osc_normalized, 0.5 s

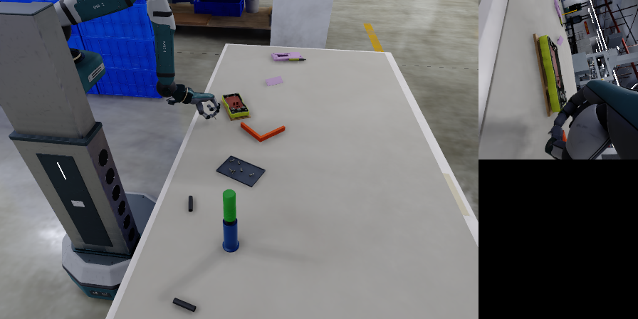R 214 -479 794, -22 -54 -82, 75 -63 21, 0, tips 17 37 105, 19 53 107, 7 45 64. Base. Camera -894 -726 1551, 74 10 -66, 13 -99 0

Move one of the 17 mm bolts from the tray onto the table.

[-0.003, 0.008, 0.020, 0.327, -0.296, -0.314, 1.00, 0.000, 0.000, 0.000, 0.000, 0.000, 0.000, 0.000, 0.001, 0.008, 0.000, 0.000, 0.000]
